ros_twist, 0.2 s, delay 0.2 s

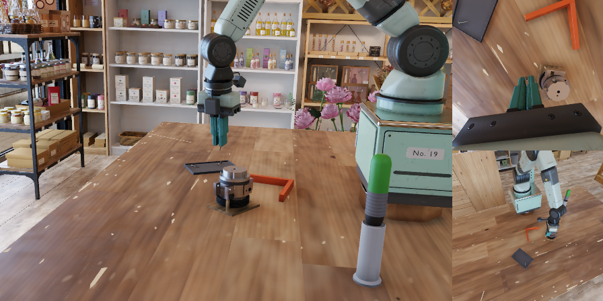R 452 6 145, -4 -11 -99, -94 33 0, 6. Camera 312 1168 430, 10 -96 -26, -99 -11 3

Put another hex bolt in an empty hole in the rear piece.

twist: {linear: {x: -0.065, y: 0.186, z: -0.037}, angular: {x: -0.94, y: 0.18, z: 0.34}}
gripper: {position: 0.005}
